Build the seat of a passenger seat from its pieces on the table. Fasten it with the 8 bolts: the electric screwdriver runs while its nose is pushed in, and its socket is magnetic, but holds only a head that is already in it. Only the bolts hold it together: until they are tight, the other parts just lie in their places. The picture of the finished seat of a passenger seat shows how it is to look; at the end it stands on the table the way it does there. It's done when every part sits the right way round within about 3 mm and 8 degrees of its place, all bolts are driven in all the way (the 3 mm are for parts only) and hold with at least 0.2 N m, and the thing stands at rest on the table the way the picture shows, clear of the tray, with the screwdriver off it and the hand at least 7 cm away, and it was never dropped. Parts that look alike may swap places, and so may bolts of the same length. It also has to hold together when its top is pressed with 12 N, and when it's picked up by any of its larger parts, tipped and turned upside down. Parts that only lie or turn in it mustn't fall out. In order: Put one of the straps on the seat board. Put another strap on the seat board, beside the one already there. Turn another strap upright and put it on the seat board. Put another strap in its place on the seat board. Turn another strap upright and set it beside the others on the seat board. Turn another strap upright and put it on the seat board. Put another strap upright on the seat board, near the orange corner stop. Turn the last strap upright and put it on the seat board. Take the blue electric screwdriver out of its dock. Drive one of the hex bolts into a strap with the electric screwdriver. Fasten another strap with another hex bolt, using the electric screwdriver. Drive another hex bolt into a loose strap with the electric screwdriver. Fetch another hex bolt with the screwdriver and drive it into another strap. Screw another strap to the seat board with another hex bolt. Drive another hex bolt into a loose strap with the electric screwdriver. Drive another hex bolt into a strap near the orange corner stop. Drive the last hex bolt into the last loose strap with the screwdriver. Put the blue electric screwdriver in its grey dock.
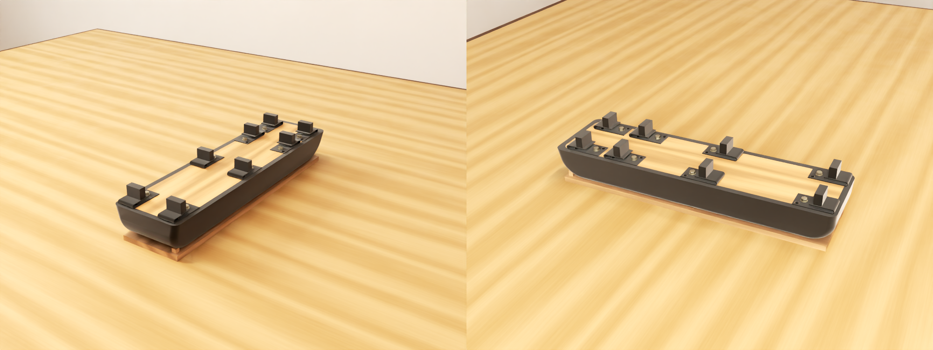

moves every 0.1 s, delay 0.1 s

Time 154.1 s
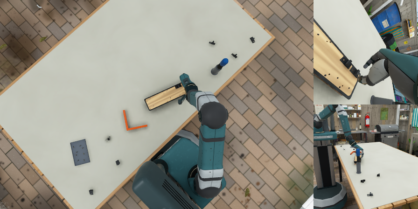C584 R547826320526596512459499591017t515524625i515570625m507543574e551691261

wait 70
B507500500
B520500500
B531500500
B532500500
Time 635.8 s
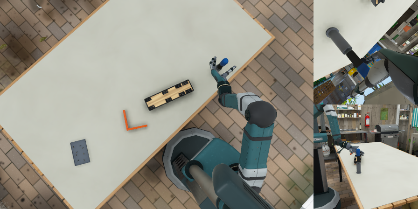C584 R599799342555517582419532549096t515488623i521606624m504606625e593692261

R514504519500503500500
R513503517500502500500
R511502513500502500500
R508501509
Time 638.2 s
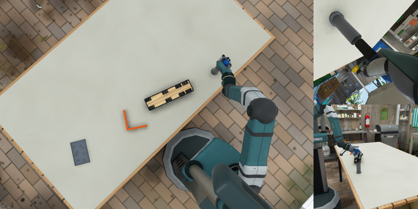C584 R607802352560517578421532553000t535561605i521537574m505538574e598697265

R500498500t499505496i500508485m500504484
R500496501t499506495i500508484m500505483
R500492501t499506495
R500486500t499506496i500508484m501507484
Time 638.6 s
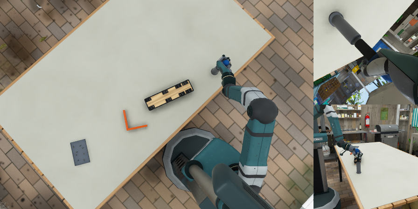C584 R607801352560518578421531553000t535563603i520537573m505538573e598697265

R500480500t499506496m501507483
R500472501t499506496i500508484m501508483
R500465501t499506496m501507482
R501458500t499507496i500508483
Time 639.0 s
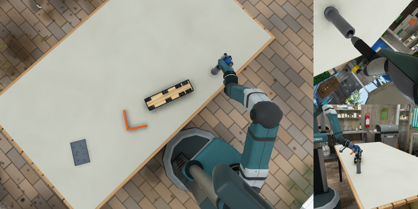C584 R607792352560517578421532553000t534564602i519537573m505538573e598691261

R502453501m501507482
R502454500m501507481
R503460500i501508483
R503471500
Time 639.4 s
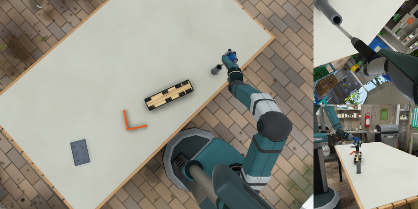C584 R607774351560517578421532553000t535565602i519536572m505537572e598679251

R501481500t499507496i501508482m502507481
hold
R500496500m502507480
R501498500
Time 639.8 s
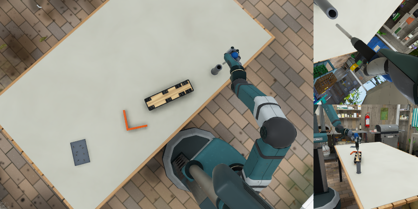C584 R607768351560516579422532553000t535565602i519536572m505537571e598674246

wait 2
Rm502507480
Rt498508495i502508482m502507479
R499499499499500501500
hold
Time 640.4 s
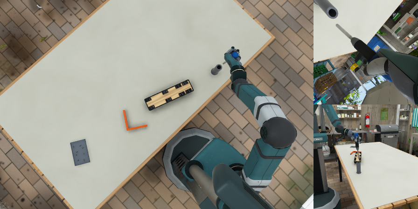C584 R607768352560516579422532553000t535565602i519536572m505536571e598674246

Rt498503498
R500500500t499501499
Ri501508481
Rt499502499m502508479
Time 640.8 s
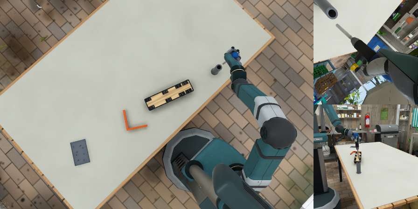C584 R607768352560516578422532553000t536563603i520535571m505536571e598674245

hold
hold
Ri501509482
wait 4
Ri501509483
hold
hold
hold
Rt498504498
Rt498505498
Rt498505497
Rt497506497
Rt497507496
hold
Rt499504498
hold
hold
Rt498505497
hold
Rt498506496i501509484
hold
Rt497507496
hold
Rt497507496
B496500500
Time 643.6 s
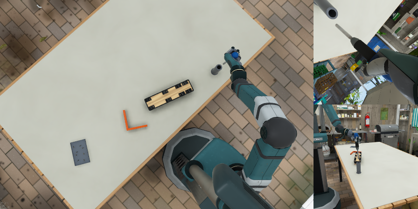C584 R607768352560516578422532553000t535564603i519535571m505536571e598674245

Rt497508496 B487500500
B476500500
Rt497508495 B466500500
B457500500
